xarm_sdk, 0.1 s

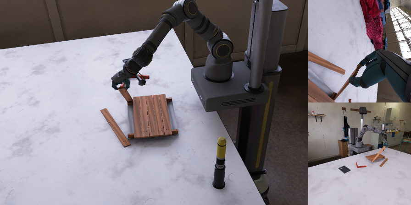R 540 152 996, -7 -41 -91, 99 -13 -1, 17, tips 14 20 104, 13 60 105, 5 38 53. Base. Camera 545 1378 1802, -9 -80 -59, -99 16 -6
arm.set_servo_cartesian([539.8, 152.2, 996.1, -179.1, 24.3, 83.0])
arm.set_gripper_position(175)
arm.move_thumb(13.8, 19.6, 104.2)
arm.move_index(13.0, 59.8, 105.1)
arm.move_middle(5.1, 37.8, 53.1)
base.move(0.0, 0.0, 0.0)

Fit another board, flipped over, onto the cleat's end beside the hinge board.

arm.set_servo_cartesian([543.6, 191.3, 948.0, -175.4, 23.3, 86.8])
arm.set_gripper_position(20)
arm.move_thumb(14.9, 29.4, 102.2)
arm.move_index(13.4, 52.4, 103.3)
base.move(0.0, -0.2, 0.0)
